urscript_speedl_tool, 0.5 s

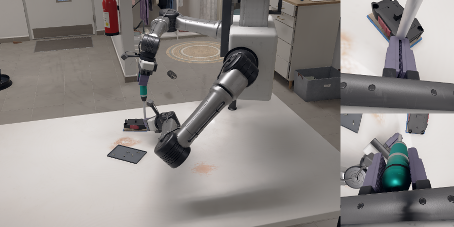R -138 676 1610, -25 97 -6, -20 1 98, 32. L -124 881 1598, -63 37 68, 73 0 68, 2. Base. Camera 948, -1 46 89, 100 2 0

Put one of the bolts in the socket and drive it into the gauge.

speedl(in_tool([0.001, -0.002, -0.002, 0.00, 0.00, 0.00]), a=5) # right
rq_move(255) # right
speedl(in_tool([0.000, 0.000, 0.000, 0.00, 0.00, 0.00]), a=5) # left
rq_move(255) # left
set_base([0.000, 0.000, 0.000])
